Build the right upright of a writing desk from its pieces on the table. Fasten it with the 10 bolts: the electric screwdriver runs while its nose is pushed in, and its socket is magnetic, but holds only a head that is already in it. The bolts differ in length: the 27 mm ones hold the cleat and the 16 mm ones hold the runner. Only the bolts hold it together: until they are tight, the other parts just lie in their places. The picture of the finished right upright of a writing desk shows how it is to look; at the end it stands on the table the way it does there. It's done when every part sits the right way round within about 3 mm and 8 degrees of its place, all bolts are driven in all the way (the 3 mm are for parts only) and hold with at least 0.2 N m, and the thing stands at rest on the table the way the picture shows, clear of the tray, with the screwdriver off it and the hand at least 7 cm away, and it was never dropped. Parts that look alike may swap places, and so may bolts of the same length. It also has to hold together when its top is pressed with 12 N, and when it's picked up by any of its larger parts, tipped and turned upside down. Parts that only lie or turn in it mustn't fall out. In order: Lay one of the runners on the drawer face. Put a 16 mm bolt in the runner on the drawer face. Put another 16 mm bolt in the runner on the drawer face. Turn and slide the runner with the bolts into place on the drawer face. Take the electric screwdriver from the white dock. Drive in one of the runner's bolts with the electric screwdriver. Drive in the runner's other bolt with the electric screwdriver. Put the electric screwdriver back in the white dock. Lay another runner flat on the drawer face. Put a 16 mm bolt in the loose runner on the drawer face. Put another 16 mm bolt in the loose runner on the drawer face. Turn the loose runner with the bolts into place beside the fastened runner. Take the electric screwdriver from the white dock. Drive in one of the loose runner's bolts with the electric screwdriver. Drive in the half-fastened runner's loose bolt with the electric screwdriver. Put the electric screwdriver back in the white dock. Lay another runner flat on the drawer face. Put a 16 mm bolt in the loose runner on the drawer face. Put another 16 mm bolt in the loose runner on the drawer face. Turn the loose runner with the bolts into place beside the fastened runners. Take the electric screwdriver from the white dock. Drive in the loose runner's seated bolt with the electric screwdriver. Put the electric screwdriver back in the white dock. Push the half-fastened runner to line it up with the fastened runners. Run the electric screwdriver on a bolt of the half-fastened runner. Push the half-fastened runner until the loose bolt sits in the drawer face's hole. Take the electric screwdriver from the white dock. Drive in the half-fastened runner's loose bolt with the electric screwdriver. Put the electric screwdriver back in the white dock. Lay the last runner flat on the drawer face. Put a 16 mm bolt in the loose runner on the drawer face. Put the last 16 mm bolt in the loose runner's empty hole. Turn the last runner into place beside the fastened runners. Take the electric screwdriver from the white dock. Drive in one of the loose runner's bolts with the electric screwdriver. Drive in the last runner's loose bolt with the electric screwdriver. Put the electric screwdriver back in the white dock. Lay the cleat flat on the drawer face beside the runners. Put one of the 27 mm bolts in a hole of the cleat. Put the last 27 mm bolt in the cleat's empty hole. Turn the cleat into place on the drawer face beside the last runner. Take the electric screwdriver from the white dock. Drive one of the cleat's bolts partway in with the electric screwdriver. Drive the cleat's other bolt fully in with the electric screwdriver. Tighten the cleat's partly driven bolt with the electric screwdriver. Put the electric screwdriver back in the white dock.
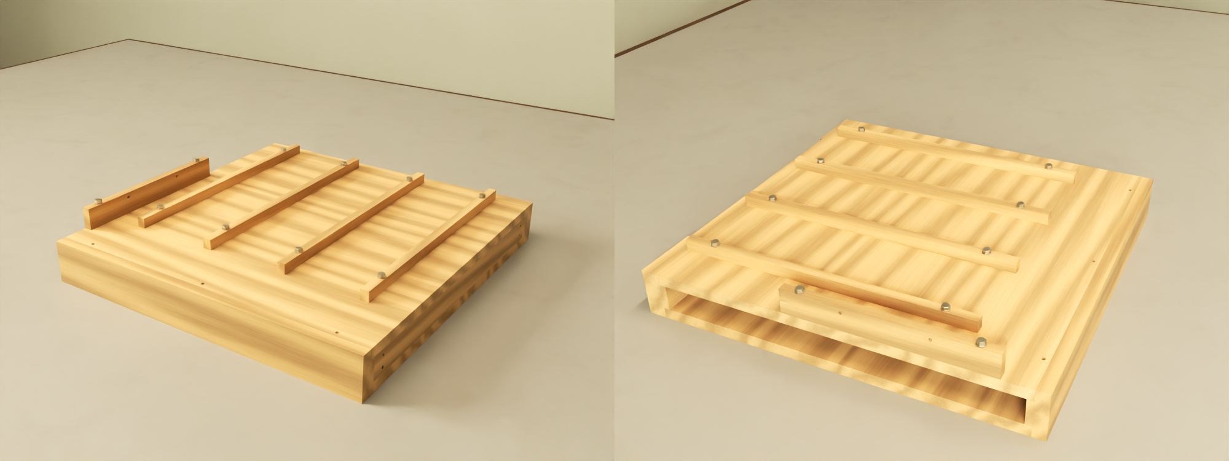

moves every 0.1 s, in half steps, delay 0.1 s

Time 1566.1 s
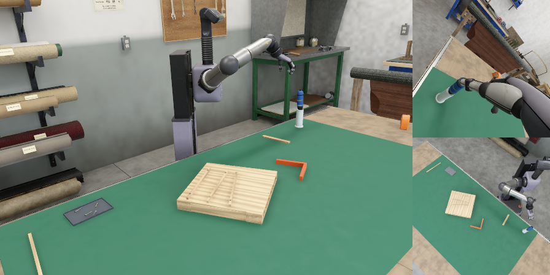C522 R601584683500600500597500524036t556533597i520585604m504579601r490547579e525561629

Rt477479498m500505501r501497490
Rt492492498r500499495
Rt496497499m500502500r500499496
E497500
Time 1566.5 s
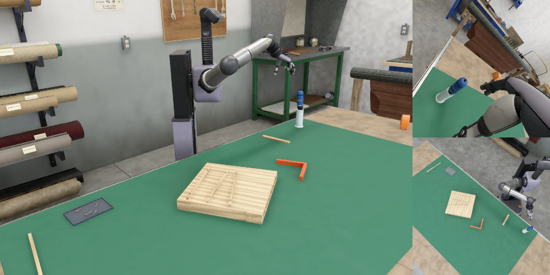C522 R601584683500600500597500524081t515491604i520589604m505589605r492534558e525561629

E480499
E452497
E418494
E387492
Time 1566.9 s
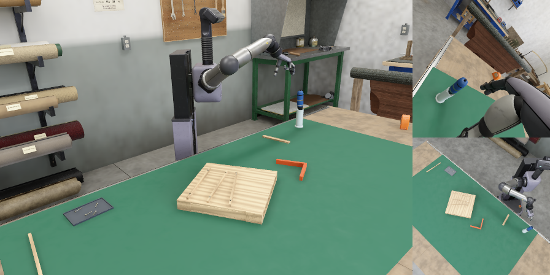C522 R601584683500600500597500524081t512490603i520589604m505589605r492534555e525561629

E365491
E354491
E355491
E368491
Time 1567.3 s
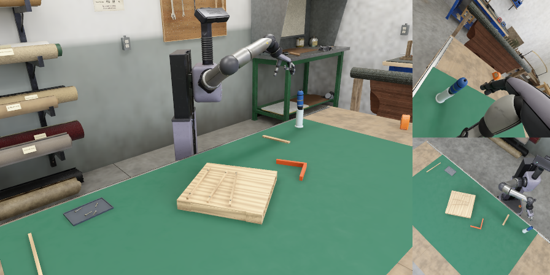C522 R601584683500600500597500524081t512490603i520589604m505589605r492534555e525561629

E392493
E425495
hold
hold
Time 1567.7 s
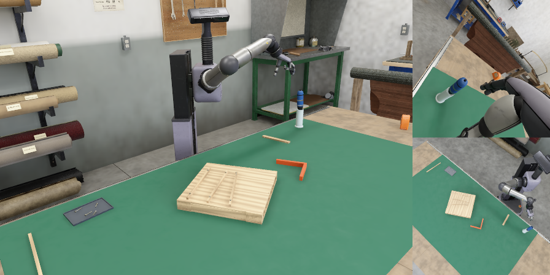C522 R601584683500600500597500524081t512490603i520589604m505589605r492534555e525561629

hold
hold
hold
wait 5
R503504488
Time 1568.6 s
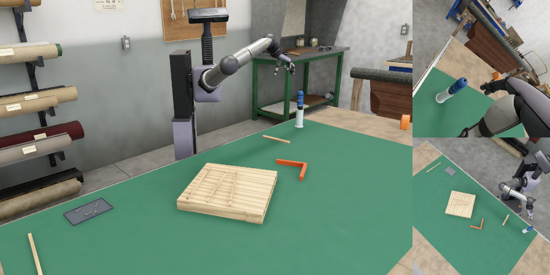C522 R601584683500600500597500524081t512490603i520589604m505589605r492534555e525561629

R508514463500504500500
R518524430502506498500
R524534403502510498500
R528542385502512498500
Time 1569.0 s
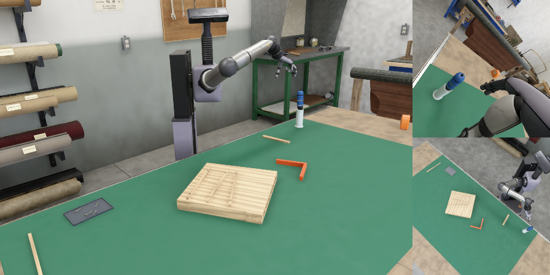C522 R603587677500600500598500522081t512490603i520589604m505589605r492534555e524563627

R526548377502512498500e472554471
R525550372500512498500
R523550370500512498500
R515548368500512498500
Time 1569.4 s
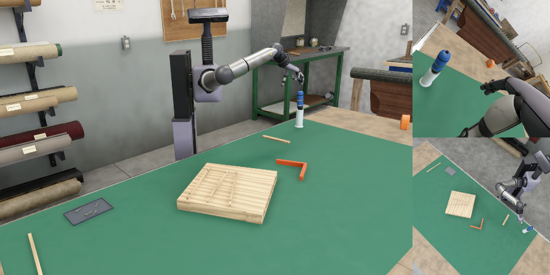C522 R608594657501600502599499516081t512490603i520589604m505589605r492534555e520571623

R503544369502512498500
R488542370500512498500
R476542372500512498500
R469544374500512498500
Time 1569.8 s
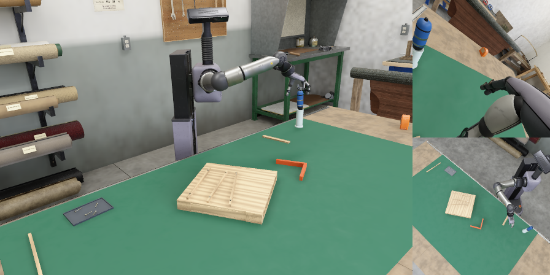C522 R608601637502600503600498509081t512490603i520589604m505589605r492534555e514577620

R465546373500512498500
R461546370500512498500
R459546370500512498500
R453546373502512498500
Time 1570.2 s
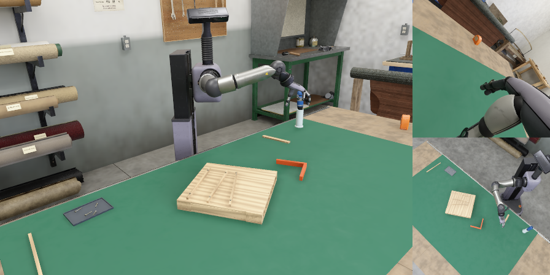C522 R603608616504600503600496503081t512490603i520589604m505589605r492534555e508583618

R443546379502512498500
R434548385500512498500
R424548391500514498500
R417548393500514498500
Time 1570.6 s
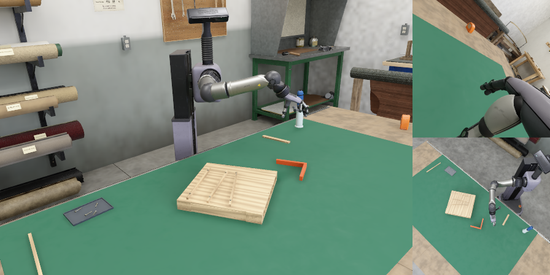C522 R594616597505600505600495496081t512490603i520589604m505589605r492534555e502589617

R412548398500514500500
R411548402500512498500t500503501i500497501m500498501
R408548410500514498500t500507502i500494502m500495501r500500499
R403550419502514498500t500516504i499490503m500491501r500500498e457528509
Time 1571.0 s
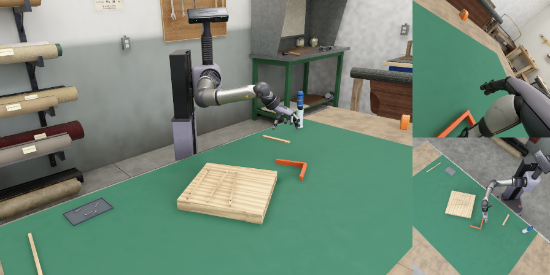C522 R581624580506600505599494489081t512491604i520587605m505588605r492534555e495595618

R397554430502516498500t501529503i499484502m500485500r500500497
R390558441502516498500t501527501i499486501m500486499
R384562451500516498500t501528498i499485500m500486499r500500498
R386562458500516498500t501513497i500492499m500493499r500500498
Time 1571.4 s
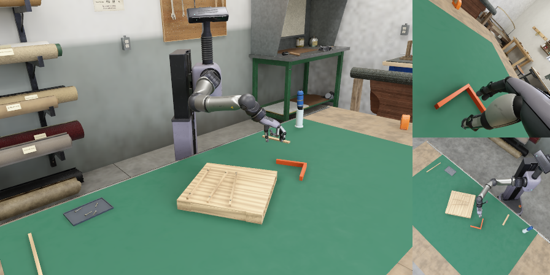C522 R565632569508600506598493481040t513519607i519570607m505573605r492534552e487600619

R397554465500514498500t503528485i499473493m500475494r500500498
R422540472500512500500t499495499i501490498m500487500r500500504
R454524484
hold
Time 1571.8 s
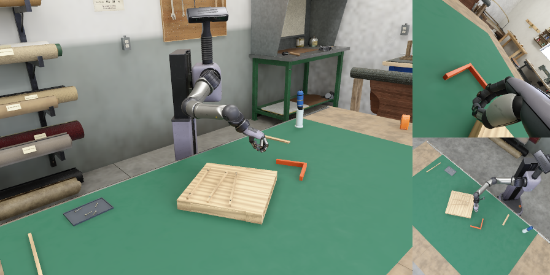C522 R549641563510599505596492473004t514536601i519551604m505553603r492533553e479607623

hold
R498500502500500500500
R500498502
hold
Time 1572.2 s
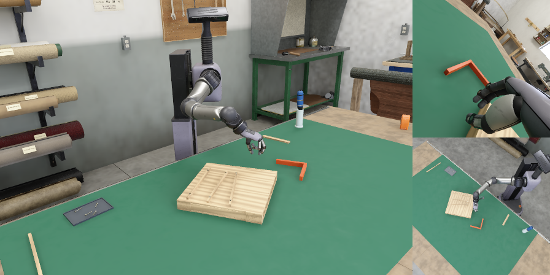C522 R548642562509599505596492473018t512524605i520555605m505555605r492534555e478607624

B499498500
B495491500
B489478500
B482465500
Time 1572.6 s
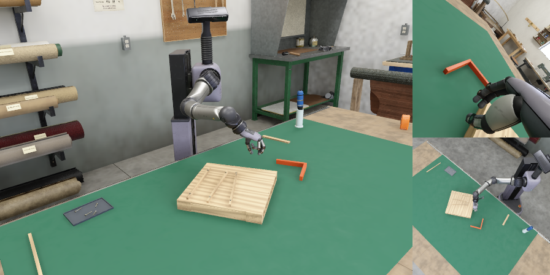C522 R547641560509599505596492473019t512524605i520555605m505555605r492534555e477607622

B477455500
B474449500
B474449500
B476453500
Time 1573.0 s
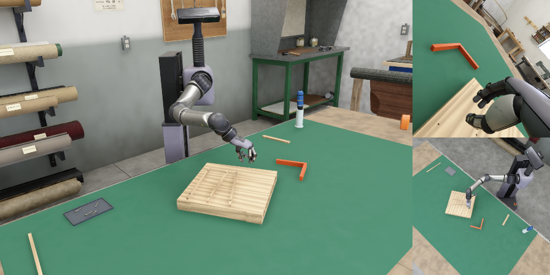C522 R534642541510599505596492473019t512524605i520555605m505555605r492534555e466607605

B480461500
B486473501
B493487500
hold
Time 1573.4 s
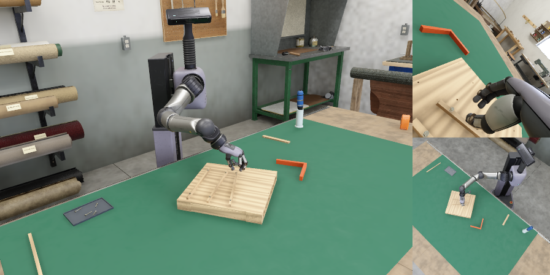C522 R524642527510599506596492473019t512524605i520555605m505555605r492534555e455607589

hold
hold
hold
hold
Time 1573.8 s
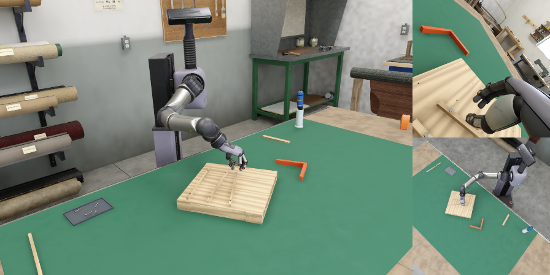C522 R525641527510599505596492473019t512524605i520555605m505555605r492534555e454607589

hold
hold
hold
hold
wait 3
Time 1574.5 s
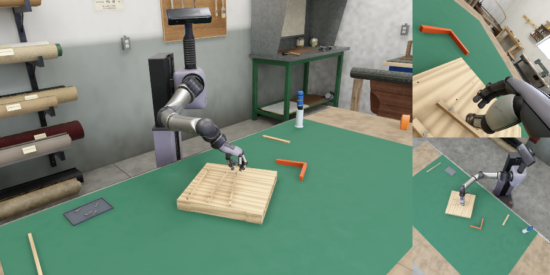C522 R525642527510599505596492473019t512524605i520555605m505555605r492534555e455607588

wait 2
R502500502
R499510504
R499518506
R497524505
R497524505
hold
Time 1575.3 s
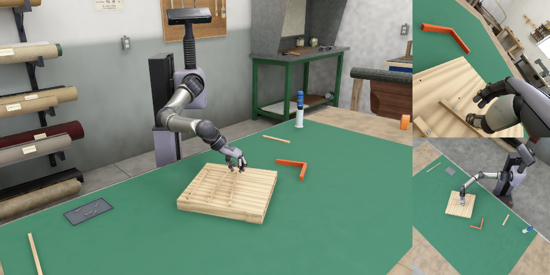C522 R524644527510599505596492473019t512524605i520555605m505555605r492534555e454608589

R499508504
hold
hold
hold
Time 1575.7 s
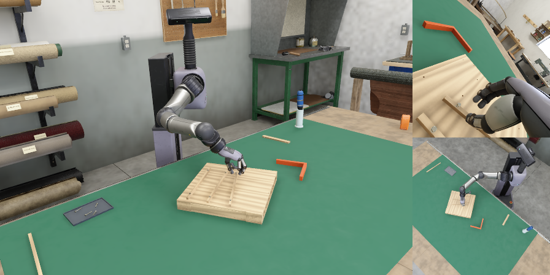C522 R524646528510599505596492473019t512524605i520555605m505555605r492534555e453609589

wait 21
R502502502
R501510504
R501518504
R501524504
R502524502
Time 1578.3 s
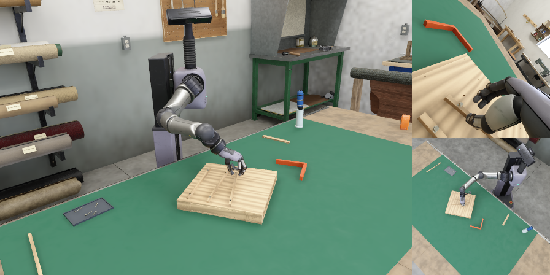C522 R524648528510599505596492473019t512524605i520555605m505555605r492534555e453609589

R502522502
R502516500
hold
hold
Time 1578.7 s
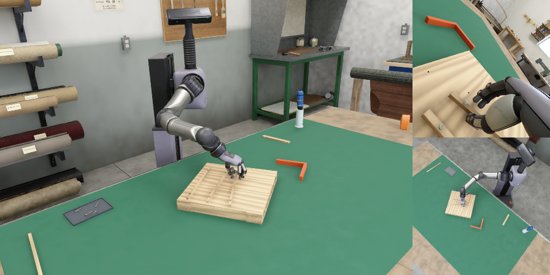C522 R524651528510599505596492473019t512524605i520555605m505555605r492534555e453610590

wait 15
R502500502
hold
R504500501
hold
R506500499
hold
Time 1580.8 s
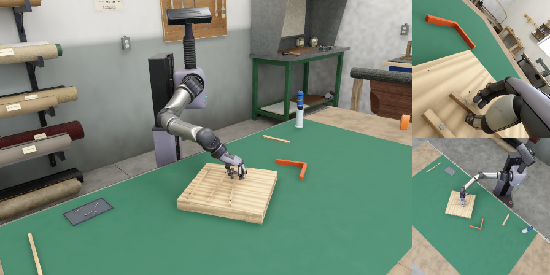C522 R524652528509599505596492473019t513523605i520555605m505555605r492534555e454610589

R506500499
hold
R506500499
hold
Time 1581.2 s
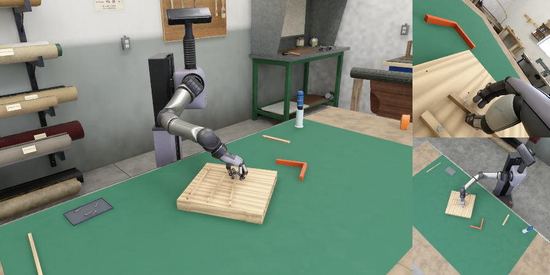C522 R525652528509599505596492473019t513523605i520555605m505555605r492534555e454609589

R506500499
hold
R506500501t500502499
R506500501
R508500500
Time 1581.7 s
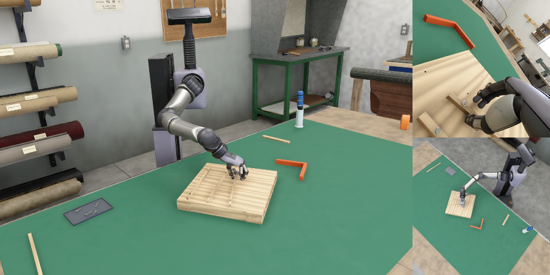C522 R526652527509599505596492473021t513522605i520555605m505555605r492534555e455609589

Rt500503499
R508500500t500504499
R508500500t500505499
R509500498t500506499
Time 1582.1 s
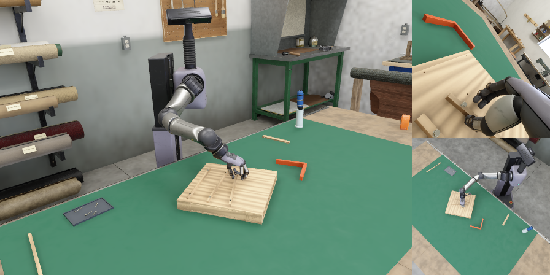C522 R526652527509599505596493473022t513520604i520555605m505555605r492534555e456609588

R502500502500500500500t500507499
Rt500508499
Rt500509499
Rt500509499
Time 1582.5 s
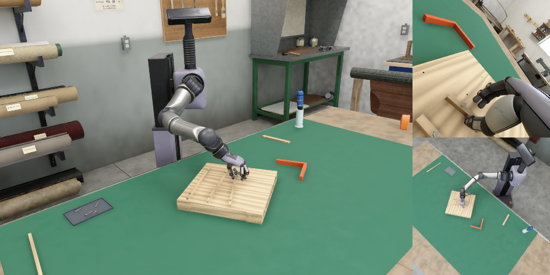C522 R526652527509599505596493473022t513520604i520555605m505555605r492534555e456609588

hold
Rt501509499
hold
hold
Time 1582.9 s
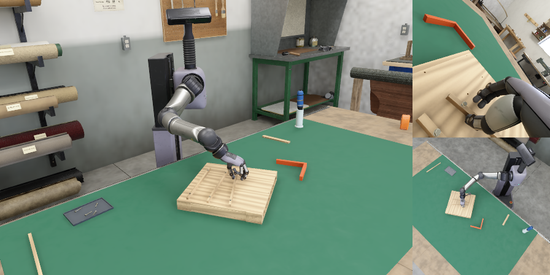C522 R526652527509599506596493473020t512522605i520555605m505555605r492534555e455609588

Rt501509498
hold
Rt501509498
Rt501510498
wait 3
Rt501510497
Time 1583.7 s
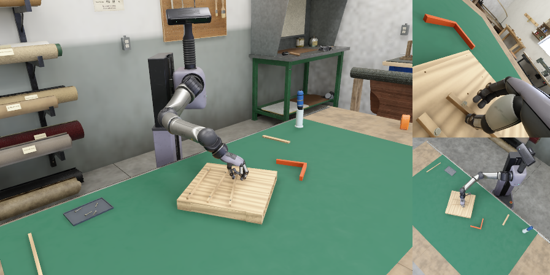C522 R526652527509599506596493473019t512523605i520555605m505555605r492534555e455609588

hold
hold
hold
hold
hold
Rt501510497
hold
hold
Rt501511498
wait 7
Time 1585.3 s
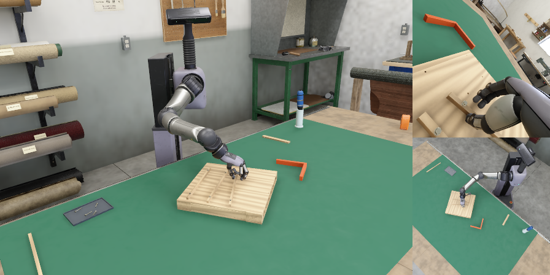C522 R526652527509599506596493473019t512523605i520555605m505555605r492534555e455609588

hold
hold
hold
hold
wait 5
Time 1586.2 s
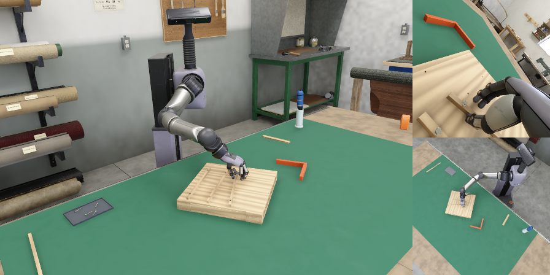C522 R526652527509599506596493473019t512523605i520555605m505555605r492534555e455609588

hold
hold
Rt502511497
hold
hold
hold
hold
hold
Rt501511497
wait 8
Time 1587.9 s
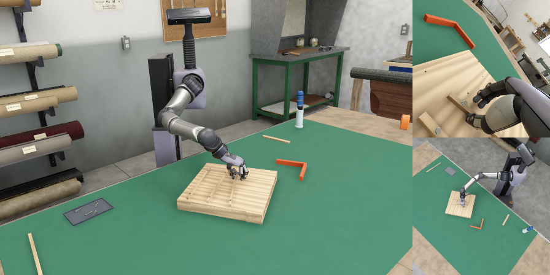C522 R526652527509599506596493473019t513524604i520555605m505555605r492534555e455609588

R510500500
hold
R511500498
R511500498
R513500499
hold
Rt501513497
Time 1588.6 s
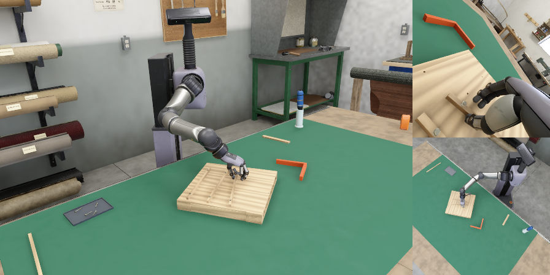C522 R526652527509599506596493473020t513522605i520555605m505555605r492534555e456608588

R513498499
hold
R513500499t501515496
hold
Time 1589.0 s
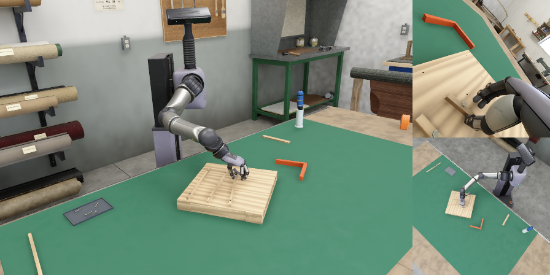C522 R526652527509599506596493473022t513521605i520555605m505555605r492534555e456608588

R513500499t501517496
hold
R513500499t501518495
Rt500519495
Rt500520495
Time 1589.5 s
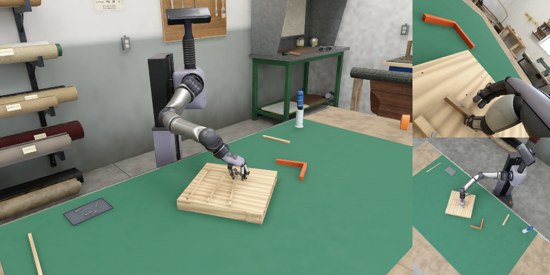C522 R527652527509599506596493473022t513520605i520555605m505555605r492534555e457608588

R504500501500500500500
Rt500521494
Rt500521494
Rt500520494
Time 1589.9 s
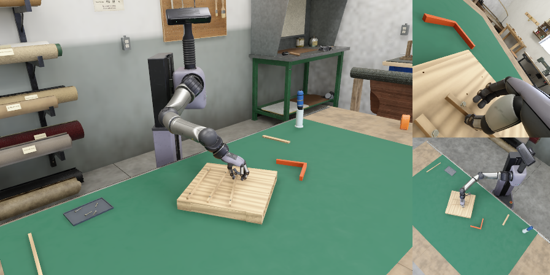C522 R526652527508599506596494473020t513522605i520555605m505555605r492534555e457608588

Rt501520494
hold
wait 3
Rt500520493
hold
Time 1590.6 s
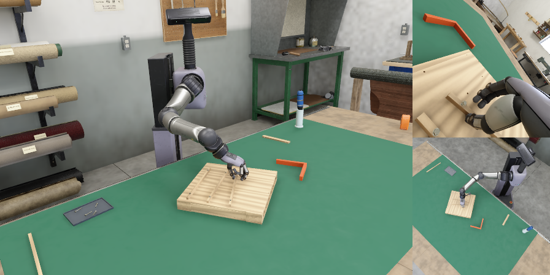C522 R526652527508599506596494473019t513523605i520555605m505555605r492534555e456608588

hold
R510498500
hold
Rt501516495
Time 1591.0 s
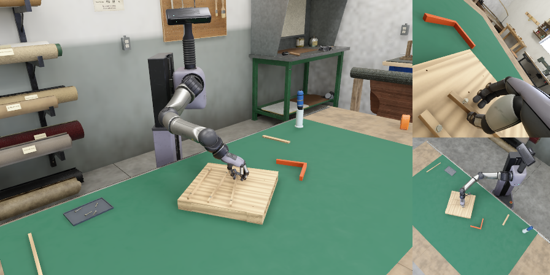C522 R526652527508599506596494473016t512527604i520555605m505555605r492534555e456608588

Rt501514495
Rt501513496
hold
Rt501512496
Rt501511497
hold
Rt501510497
Rt501510497
Rt502509498
hold
Rt502508498
hold
Rt501508498
hold
Rt501507498
hold
Rt501506498
Rt501506499
hold
Rt501506499
hold
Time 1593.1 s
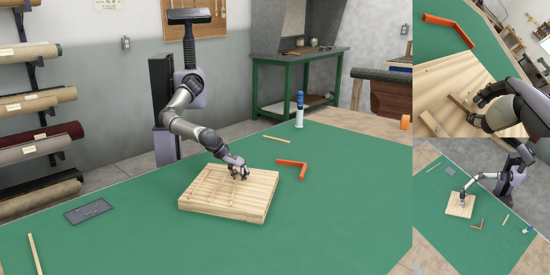C522 R527652527508599506596493473018t512525604i520555605m505555605r492534555e456608588

Rt502506499
Rt502505499
hold
hold
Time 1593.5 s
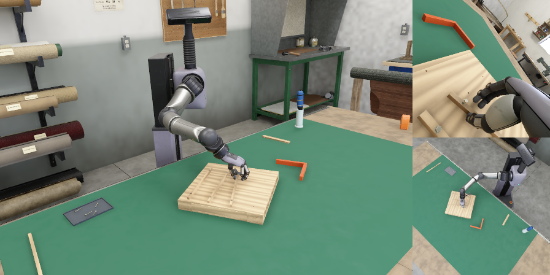C522 R527652527508599506596493473018t513524605i520555605m505555605r492534555e456608588

Rt501505499
hold
Rt501504499
hold
hold
hold
Rt501504499
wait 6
Rt501504499
hold
hold
hold
R503498503498500498500
R501492504
R499482504
R499468504
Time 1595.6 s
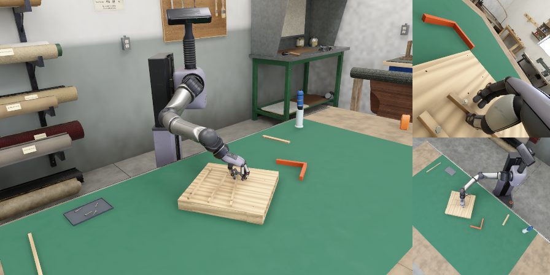C522 R527652527509599506596493473019t513524604i520555605m505555605r492534555e456608588

R499460504
R499468504t501500500
R500480502t500497501
Rt499497501
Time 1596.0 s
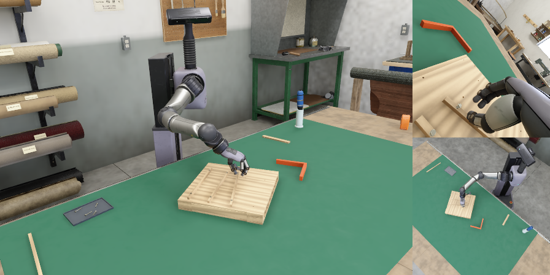C522 R526647527510599505596492473016t514527604i520555605m505555605r492534555e455607588

hold
hold
Rt500499500
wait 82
E503500
E516501
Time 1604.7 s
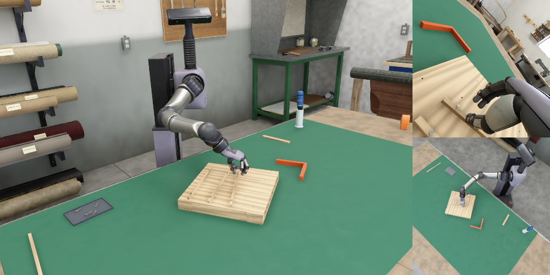C522 R526646527510599505596492473019t513523605i520555605m505555605r492534555e455607588

E541502
E572503
E602504
E628505
